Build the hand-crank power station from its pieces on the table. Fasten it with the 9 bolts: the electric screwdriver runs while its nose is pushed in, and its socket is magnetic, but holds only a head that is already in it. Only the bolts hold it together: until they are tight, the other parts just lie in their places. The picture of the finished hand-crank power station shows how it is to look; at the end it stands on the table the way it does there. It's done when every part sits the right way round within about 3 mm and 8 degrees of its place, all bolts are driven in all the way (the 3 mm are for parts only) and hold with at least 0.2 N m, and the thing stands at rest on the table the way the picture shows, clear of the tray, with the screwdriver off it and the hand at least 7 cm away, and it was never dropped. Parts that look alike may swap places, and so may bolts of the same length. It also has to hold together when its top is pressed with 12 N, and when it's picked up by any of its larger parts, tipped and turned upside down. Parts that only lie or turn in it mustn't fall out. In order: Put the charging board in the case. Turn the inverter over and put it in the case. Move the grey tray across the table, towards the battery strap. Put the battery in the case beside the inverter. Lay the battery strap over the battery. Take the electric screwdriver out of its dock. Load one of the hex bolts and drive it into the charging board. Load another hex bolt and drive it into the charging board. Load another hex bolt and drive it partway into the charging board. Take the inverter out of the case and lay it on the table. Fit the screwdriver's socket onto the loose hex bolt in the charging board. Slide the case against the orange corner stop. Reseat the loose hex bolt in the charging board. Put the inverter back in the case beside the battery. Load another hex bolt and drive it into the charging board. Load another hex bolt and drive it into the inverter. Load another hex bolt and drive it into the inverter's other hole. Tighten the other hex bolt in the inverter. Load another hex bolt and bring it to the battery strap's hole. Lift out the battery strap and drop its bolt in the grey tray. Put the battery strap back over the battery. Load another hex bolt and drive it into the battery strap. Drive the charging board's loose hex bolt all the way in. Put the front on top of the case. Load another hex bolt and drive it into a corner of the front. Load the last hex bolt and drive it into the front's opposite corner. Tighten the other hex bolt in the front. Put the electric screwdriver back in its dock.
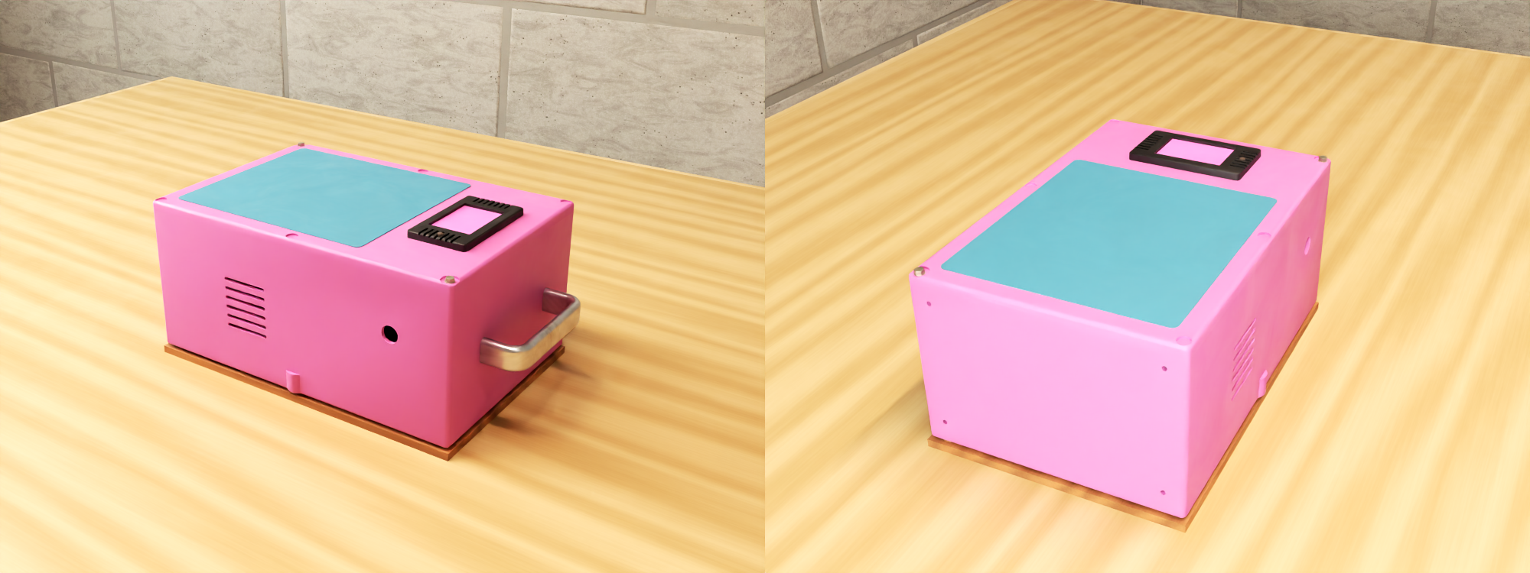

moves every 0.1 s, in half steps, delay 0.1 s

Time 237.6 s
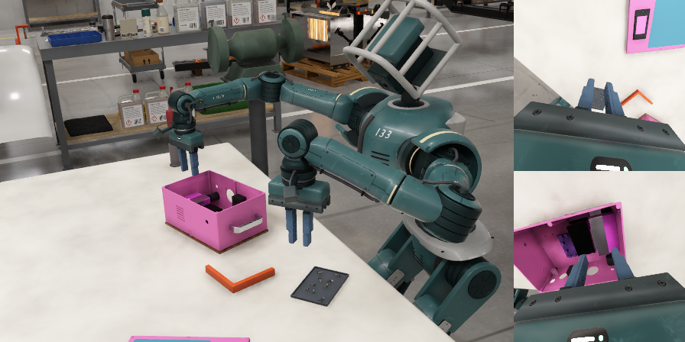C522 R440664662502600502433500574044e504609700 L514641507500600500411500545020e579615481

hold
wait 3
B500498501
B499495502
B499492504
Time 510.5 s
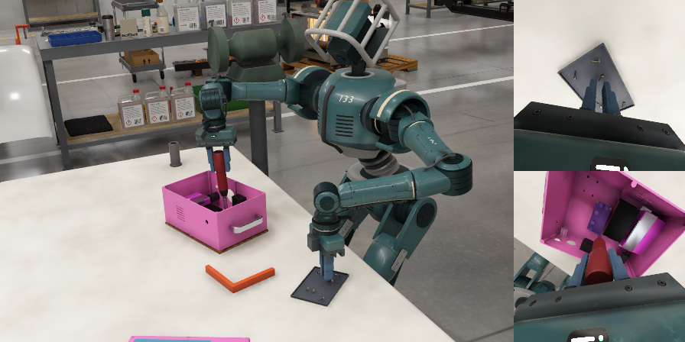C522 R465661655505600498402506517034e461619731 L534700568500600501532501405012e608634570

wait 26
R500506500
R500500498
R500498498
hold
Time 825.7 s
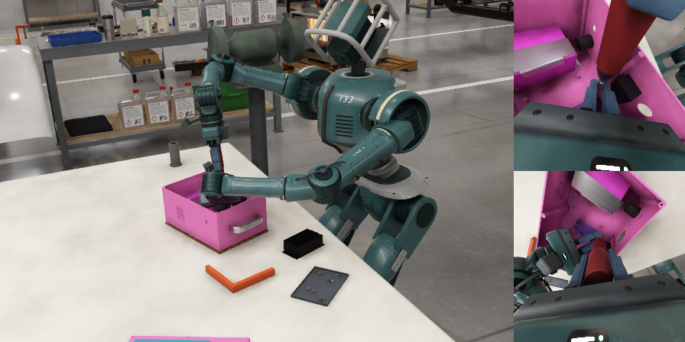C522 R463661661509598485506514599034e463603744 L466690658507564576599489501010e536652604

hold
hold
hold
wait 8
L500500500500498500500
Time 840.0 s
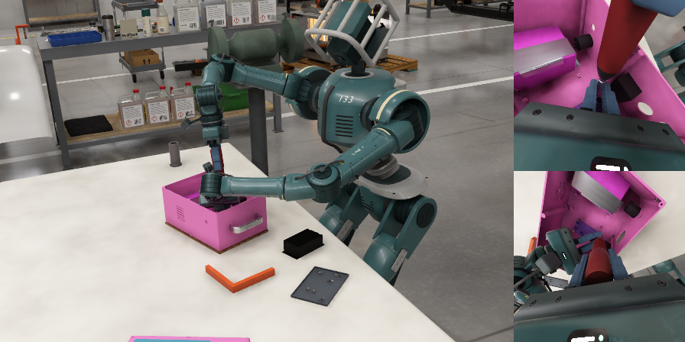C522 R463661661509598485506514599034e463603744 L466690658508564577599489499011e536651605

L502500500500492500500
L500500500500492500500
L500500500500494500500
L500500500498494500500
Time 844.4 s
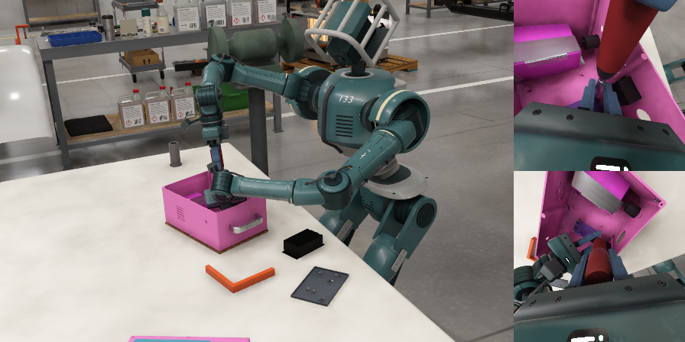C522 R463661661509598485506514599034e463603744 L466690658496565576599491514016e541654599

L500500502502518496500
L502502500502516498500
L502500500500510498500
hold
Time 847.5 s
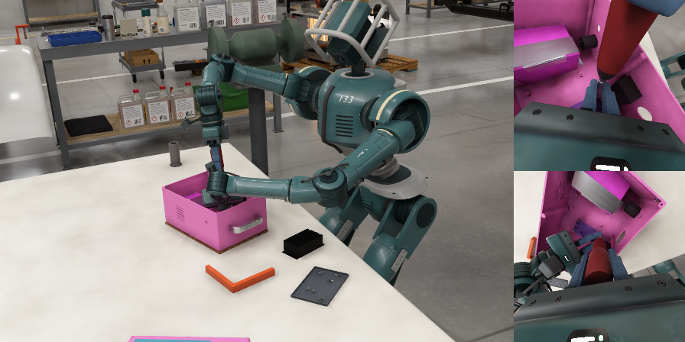C522 R463661661509598485506514599034e463603744 L466690658499565576599490509010e539653601

L500500500500492500500
L500500500500492500500
L500500500500494500500
L500500500498494500500
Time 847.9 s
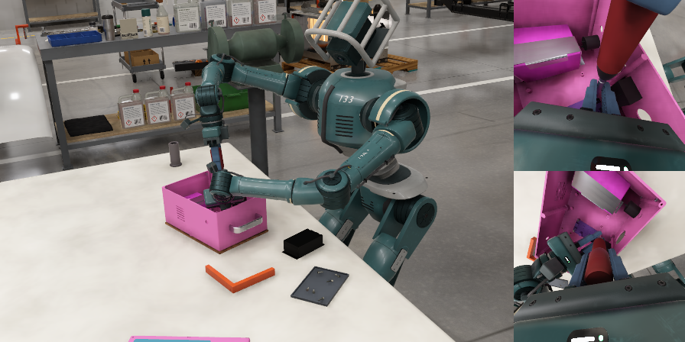C522 R463661661509598485506514599034e463603744 L466690658495565576599491514010e541654599

L500500500498492500500
L500500500500492500500
L500500500500494500500
L500500498500494500500
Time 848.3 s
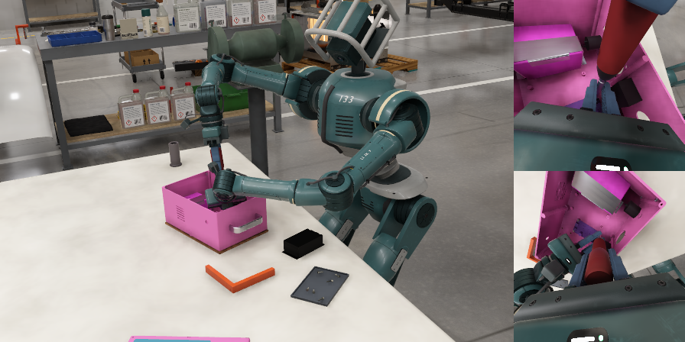C522 R463661661509598485506514599034e463603744 L466690658490565575598492519010e543654597

L500500500500492500500
L500500500500492500500
L500500500498494500500
L500500500498494500500
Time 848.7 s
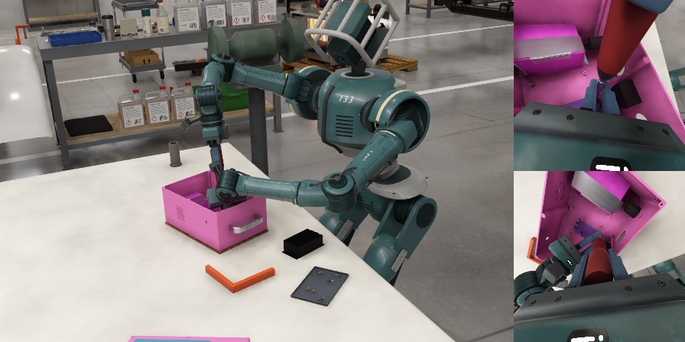C522 R463661661509598485506514599034e463603744 L465690658486566574597493524011e545654595

L500500498500492500500
L500500498500492502500
L500500500500494502500
L500500500500494500500
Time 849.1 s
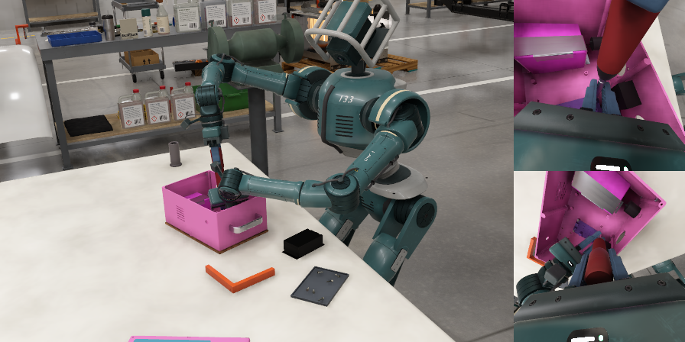C522 R463661661509598485506514599034e463603744 L465690658482566573595494529011e546655594

hold
L500500500500498500500
hold
hold
hold
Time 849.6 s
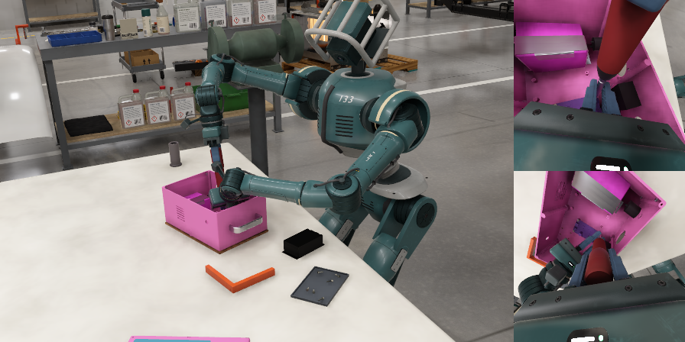C522 R463661661509598485506514599034e463603744 L465690658480566572595494532011e547655593

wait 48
L500500500500500500515
L500500500500500500505
hold
hold
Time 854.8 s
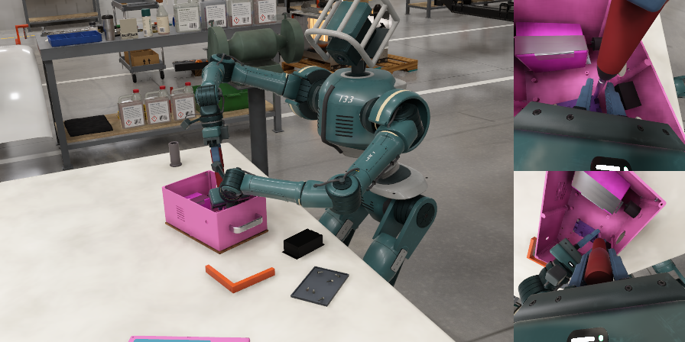C522 R463661661509598485506514599034e463603744 L465690658480566572595494532019e547655593

hold
L500500500500506498500
L500500500502516498500
L500498500502520496500
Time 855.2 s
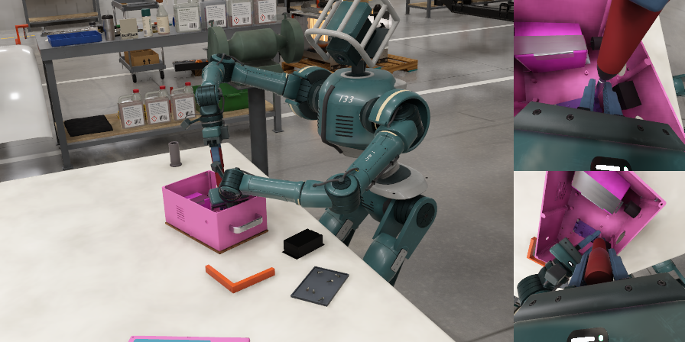C522 R463661661509598485506514599034e463603744 L465690658482566573596494529016e547655594

L502500500502520496500
L502500500502518498500
L502500500502518498500
L502498500500518496500
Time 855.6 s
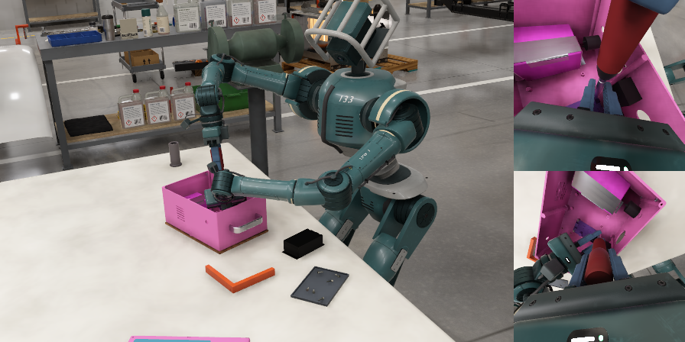C522 R463661661509598485506514599034e463603744 L466690658494565576599491515016e542654598

L502498500502518496500
L502500500502518498500
L500502500502516498500
L500500502
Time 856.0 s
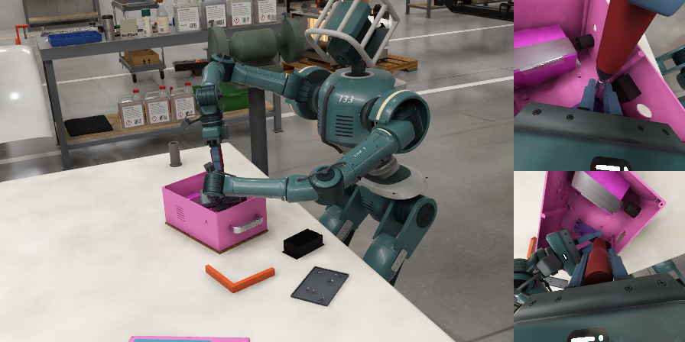C522 R463661661509598485506514599034e463603744 L466690658506564577599489501016e537652603

hold
hold
hold
L500500500500500500494
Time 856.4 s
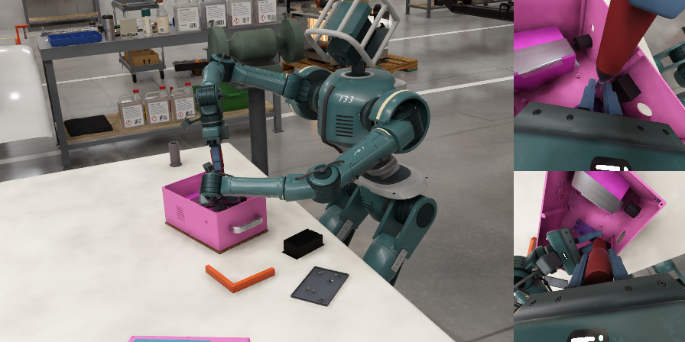C522 R463661661509598485506514599034e463603744 L466690658508564577599488499016e536652605

hold
L500500500500502500496
hold
hold
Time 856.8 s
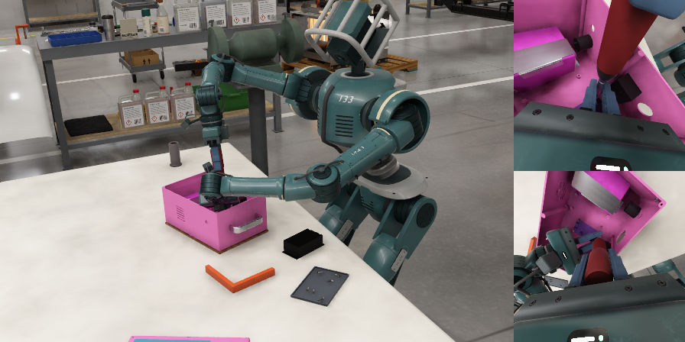C522 R463661661509598485506514599034e463603744 L466690658509564577599489498011e535652605

L502500500500500500497
L502500500500500500497
L502500500500500500497
L502500500500500500497
L502500500500500500497
L502500500500500498497
L502500500500500498497
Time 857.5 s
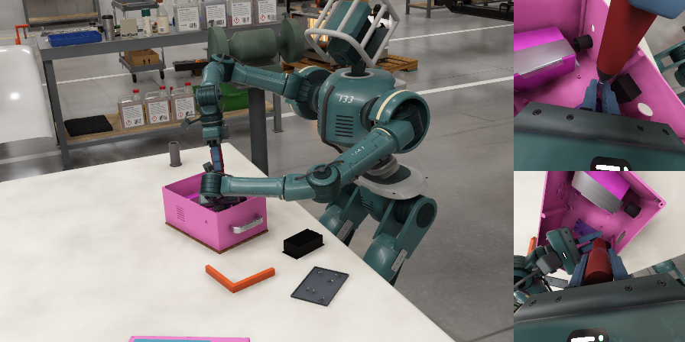C522 R463661661509598485506514599034e463603744 L466690658508564577599489499011e536652605

L502500500500500500504
hold
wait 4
L502500500500498500500
L502500500500496500500
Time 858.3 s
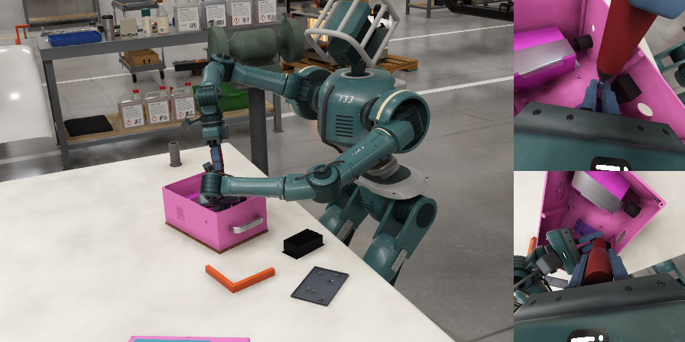C522 R463661661509598485506514599034e463603744 L466690658508564577599489499011e536652605

L502500500498494500500
L502500500498494500500
L502500498500494500500
L502500498500494500500
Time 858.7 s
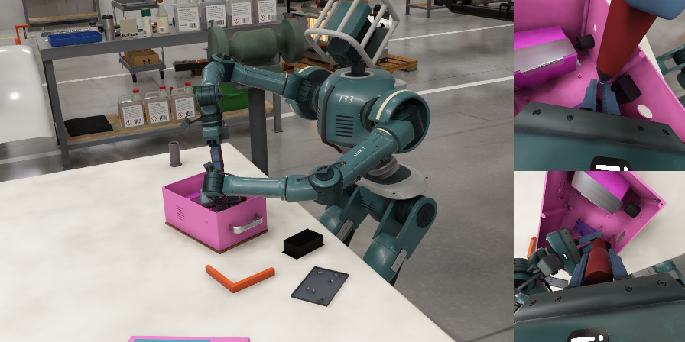C522 R463661661509598485506514599034e463603744 L466690658505564576599489503011e537652603

L500500498500494500500
L500500498500494500500
L500500498500494500500
L500500498500494500500
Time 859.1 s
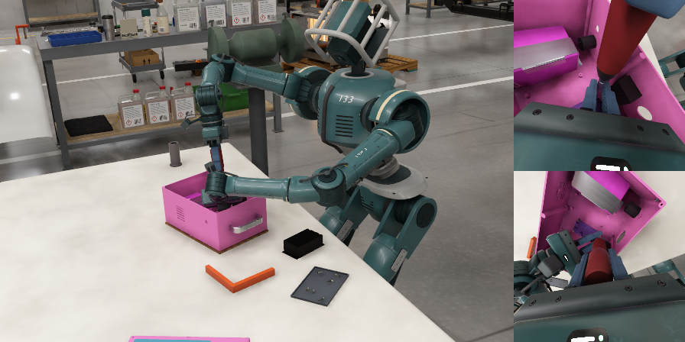C522 R463661661509598485506514599034e463603744 L466690658501564577599490507011e539653601

hold
hold
hold
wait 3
L500502498498498500500
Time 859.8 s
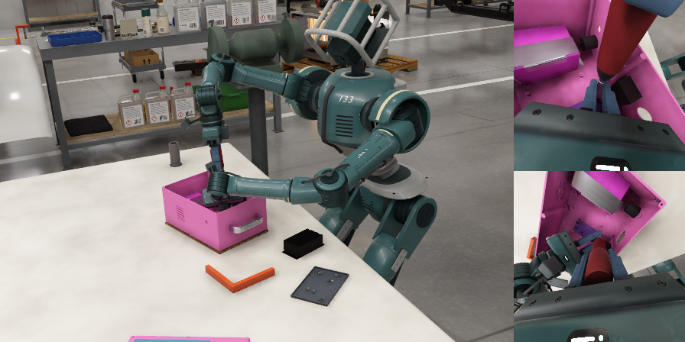C522 R463661661509598485506514599034e463603744 L466690658499564576599490510011e540653600

L500502498498496500500
L500502498498494500500
L500502500500494500500
L500502500500494500500
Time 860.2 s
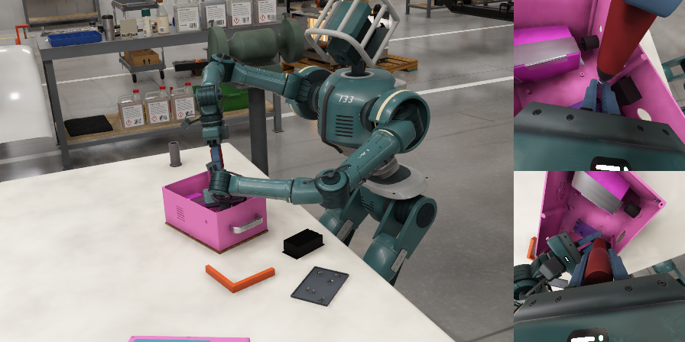C522 R463661661509598485506514599034e463603744 L466690658496565576599491513011e541653599

L500502500498494500500
L500500500498494500500
L500500500500494500500
L500500500500494500500
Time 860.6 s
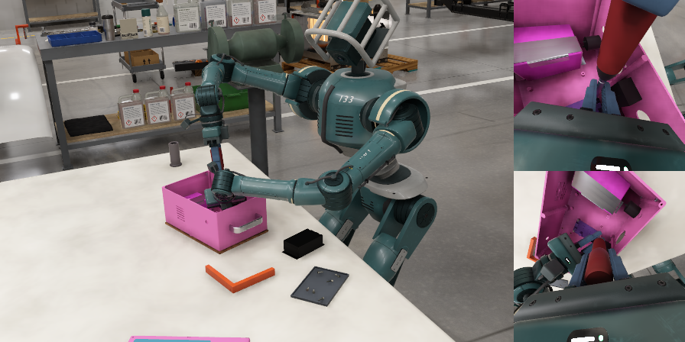C522 R463661661509598485506514599034e463603744 L466690658492565575598492517011e542654598

L500500498500494500500
hold
L500500498500498500500
hold
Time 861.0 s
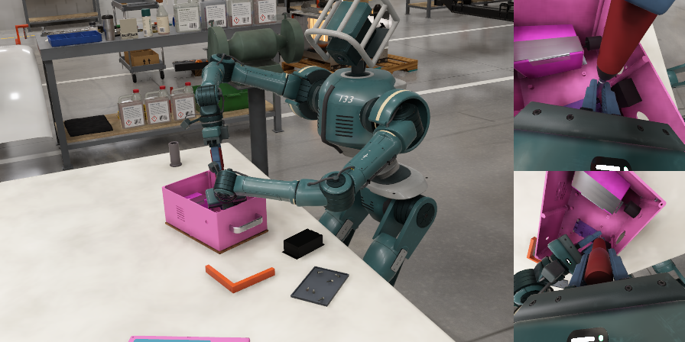C522 R463661661509598485506514599034e463603744 L466690658489565575598492520011e543654596

hold
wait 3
L500500500498498500500
L500500500498496500500
L500500500500494500500
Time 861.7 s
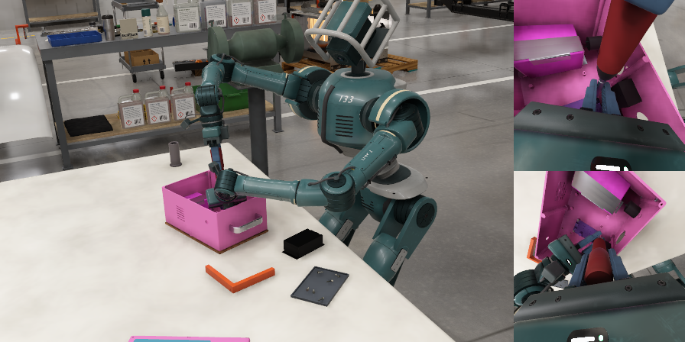C522 R463661661509598485506514599034e463603744 L466690658488566574597493522011e544654596

L500500500500494500500
L500500500500494500500
L500500500500494500500
L500500500500494500500
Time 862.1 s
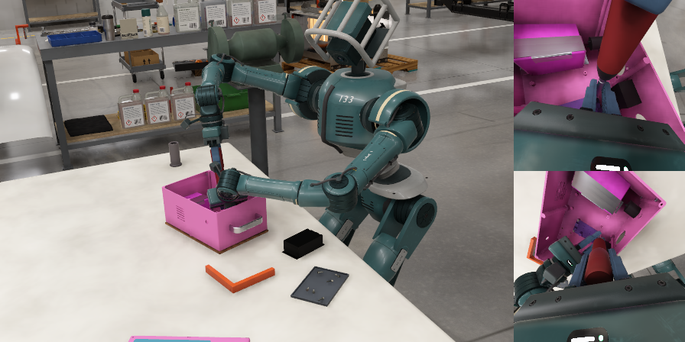C522 R463661661509598485506514599034e463603744 L465690658485566574596493526011e545654595

L500500500500494500500e506494490
L500500500498494502500
L500500498498494502500
L500500498500496500500
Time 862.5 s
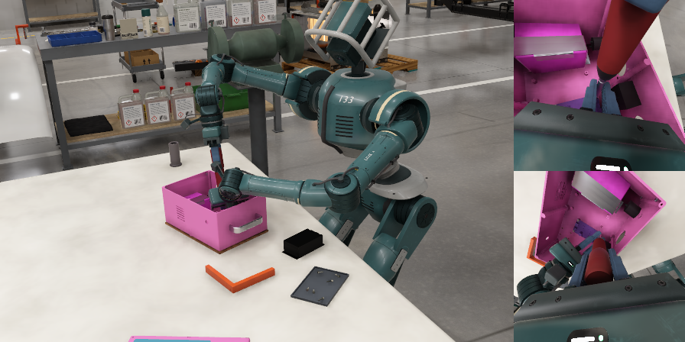C522 R463661661509598485506514599034e463603744 L465690658481566572595494531011e546654593

hold
hold
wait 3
L500500500500500500514
L500500500500500500505
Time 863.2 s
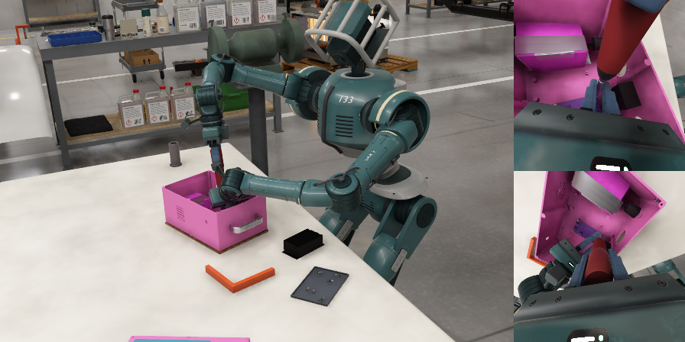C522 R463661661509598485506514599034e463603744 L465690658480566572595494532011e547654593

L500500500
hold
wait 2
L500500500500502500500
L502500502500510498500
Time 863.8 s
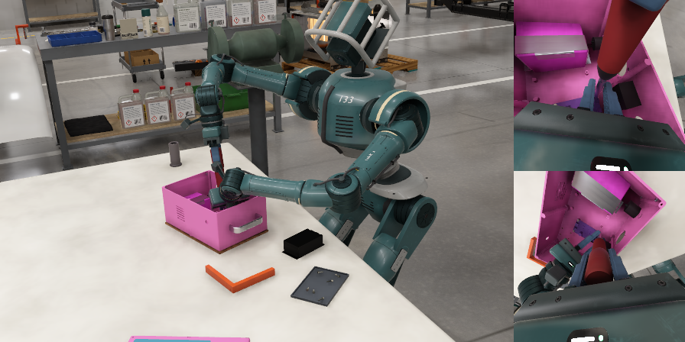C522 R463661661509598485506514599034e463603744 L465690658480566572595494532016e547654593

L502500502502516498500
L500500500502518496500
L500500498502520496500
L500498500502520498500
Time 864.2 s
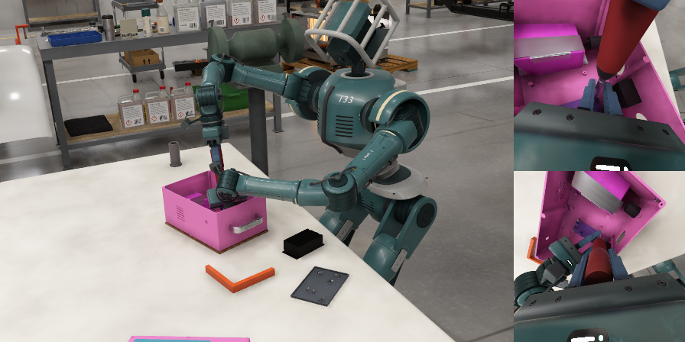C522 R463661661509598485506514599034e463603744 L466690658488566574597492523016e544654595

L502500502502518498500
L502502502502518496500
L500500500502518496500
L500500500502516498500
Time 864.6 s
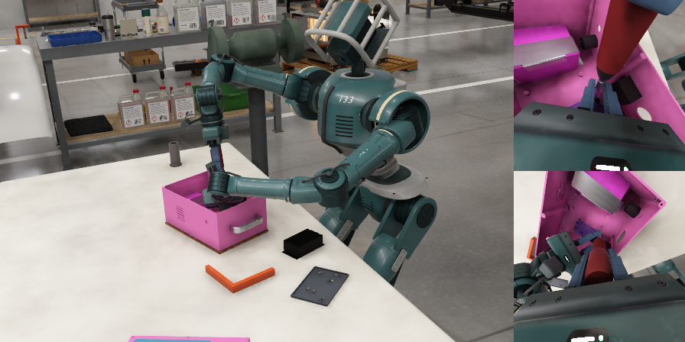C522 R463661661509598485506514599034e463603744 L466690658500565576599490508016e539652600

L502500500500514498500
hold
hold
L500500500500500500484
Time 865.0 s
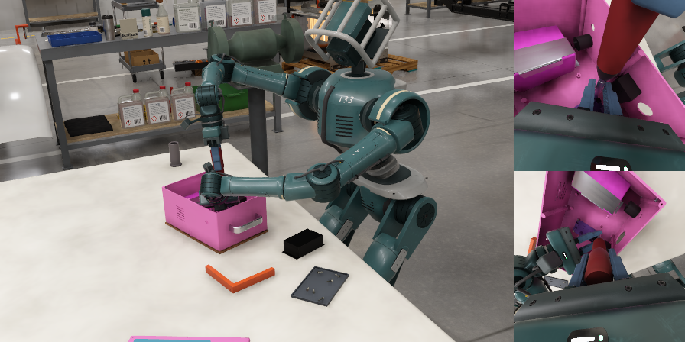C522 R463661661509598485506514599034e463603744 L466690658508564576599488499016e535651605

L500500500
hold
hold
hold
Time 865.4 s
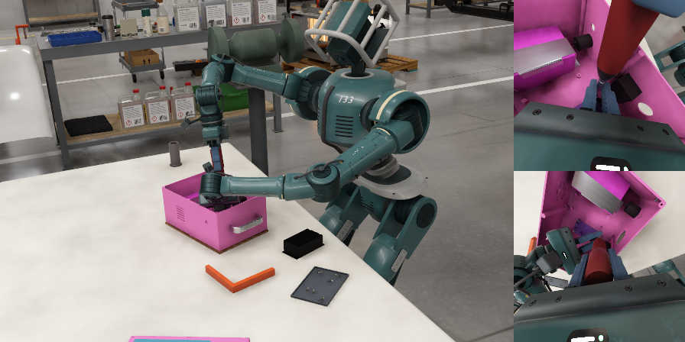C522 R463661661509598485506514599034e463603744 L466690658508564576599489499011e535651605

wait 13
L500500500500498500500
L500500500500496500500
L500500500500494500500
L500500500500494500500
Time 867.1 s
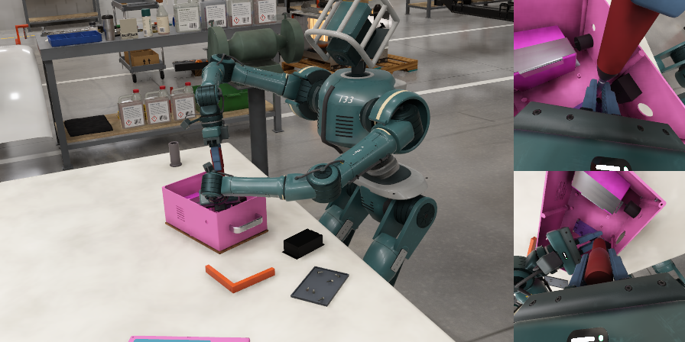C522 R463661661509598485506514599034e463603744 L466690658507564576599489500011e536651604

L500500500500494500500
L500500500500492500500
L500498500500492500500
L500498498498494500500
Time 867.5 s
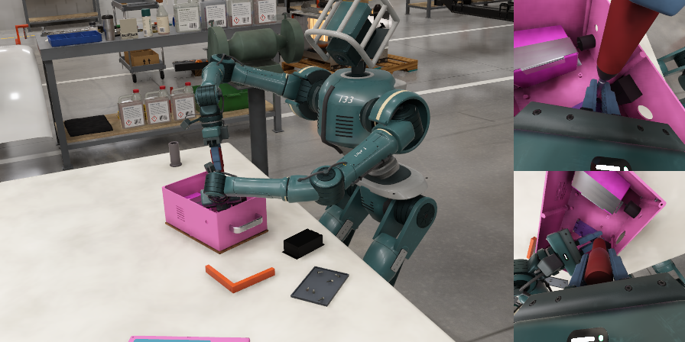C522 R463661661509598485506514599034e463603744 L466690658502564577599490506010e538652602

L500498498498494500500
L500498498500494500500
hold
hold
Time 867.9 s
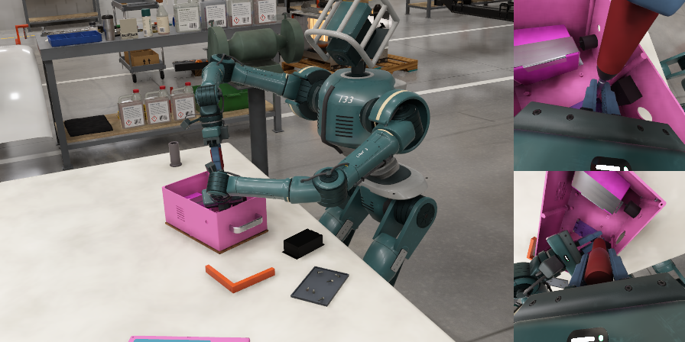C522 R463661661509598485506514599034e463603744 L466690658499565576599490510010e539652600

hold
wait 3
L500498498500498500500
L500500498500496500500
L500500498500496500500
